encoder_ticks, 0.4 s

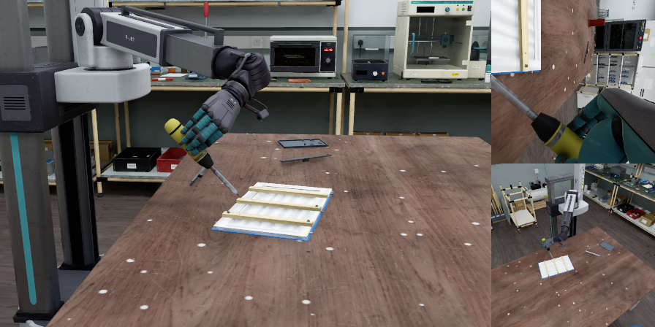R joints 41 81 170 -57 -81 32, 412 -552 898, -73 -10 -67, 16 -99 -3, 28, tips 15 22 122, 21 66 123, 5 66 123, -13 65 120, -28 61 108. Torso joints 645. Base. Camera 617 -1675 1165, -8 96 -26, 100 8 0
2518,2974,170,1399,1125,2410,28,15,22,122,21,66,123,5,66,123,-13,65,120,-28,61,108,645,0,0,2048

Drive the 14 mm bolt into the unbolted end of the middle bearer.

2516,2973,172,1399,1124,2413,13,14,47,114,20,51,119,5,57,120,-12,62,119,-27,61,108,645,0,0,2048
